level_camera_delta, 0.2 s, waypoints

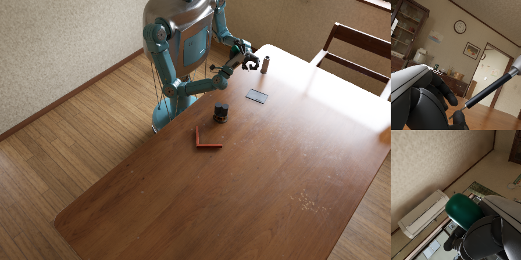R 216 903 1267, 0 -46 89, 87 -43 -23, 0, tips 12 51 119, 20 36 118, 6 40 75. L 298 1089 1263, -40 24 -89, -82 33 46, 4, tips 17 -33 106, 18 -60 108, 7 -44 74. Base. Camera 2031, 1 79 61, 100 -1 0

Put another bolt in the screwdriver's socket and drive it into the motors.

R500500501499500500500t519522487i502489492m500500495 L511493526500500500501t500499500i500500500m500500500 B500500500
